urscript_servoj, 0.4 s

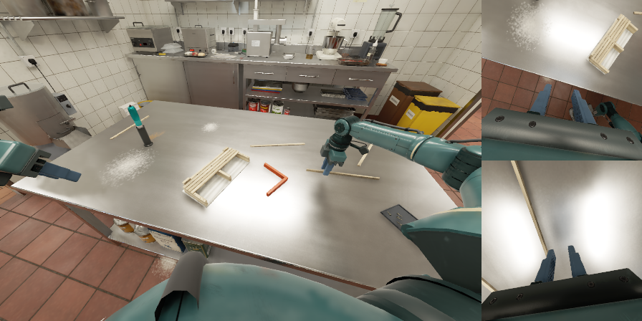R joints 69 65 -81 71 85 -78 -58, 480 -493 59, -1 1 -100, -90 44 1, 26. L joints 120 75 -107 119 94 -73 19, 449 297 282, 39 -18 -91, -42 -91 0, 40. Torso joints 370. Base. Head -15 42. Camera 110 -22 545, 72 -19 -67, -26 -97 0
servoj([1.1988, 1.1427, -1.4144, 1.2421, 1.4887, -1.3531, -1.0170]) # right
rq_move(196) # right
servoj([2.0863, 1.3105, -1.8598, 2.0704, 1.6449, -1.2781, 0.3355]) # left
rq_move(162) # left
set_torso([0.370])
set_base([0.000, 0.000, 0.0000])
set_head([-0.2630, 0.7347])

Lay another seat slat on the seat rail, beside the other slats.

servoj([1.1743, 0.9827, -1.4048, 0.9222, 1.4901, -1.3059, -1.1889]) # right
set_head([-0.2615, 0.7347])
